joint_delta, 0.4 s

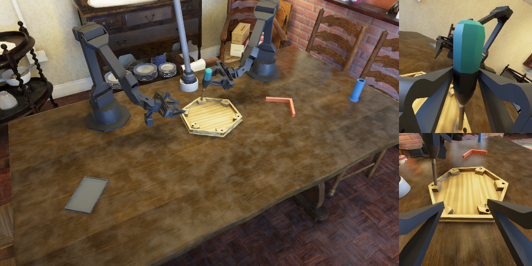R joints 26 -3 142 90 50 -130, 285 -186 866, 4 87 -49, 100 -6 -1, 66. L joints 58 14 124 135 53 49, 229 -13 934, -4 -100 -5, -94 2 35, 34. Camera 1238 -594 1619, -66 35 -66, 47 88 0

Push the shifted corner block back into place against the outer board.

R500500500500500500499 L476513480464507600490
